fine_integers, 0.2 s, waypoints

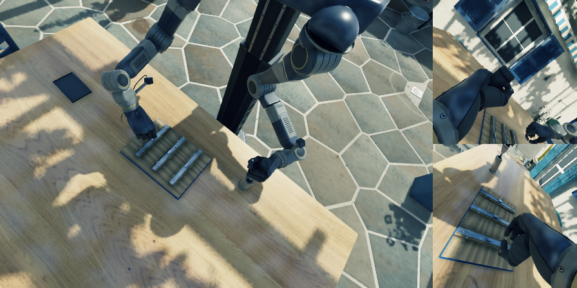R 432 -118 93, 0 0 -100, 13 99 0, 1, tips 18 35 106, 18 60 108, 6 44 74, -10 41 66, -22 40 59. L 331 250 225, 50 -86 7, -85 -50 -13, 0, tips 36 -63 103, 20 -36 71, 5 -34 70, -9 -30 65, -21 -29 64. Base. Camera 662 253 907, -42 -15 -89, -63 76 17
43183,-11756,9334,2118,31318,-35,146,1775,3513,10642,1813,5960,10784,589,4359,7362,-992,4066,6601,-2170,3957,5941,33072,25031,22497,14828,-9925,17246,0,3588,-6344,10271,1965,-3560,7053,543,-3417,7025,-912,-2969,6540,-2128,-2911,6398,0,0,0

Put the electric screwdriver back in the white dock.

43169,-11780,9335,2118,31318,-28,115,1767,3521,10641,1835,5952,10843,575,4380,7396,-993,4079,6614,-2137,3955,5879,33078,24993,20637,14927,-9994,17170,0,3409,-6564,10155,2065,-4360,5653,530,-4401,5908,-1008,-4321,5739,-2208,-4111,4692,0,-18,1
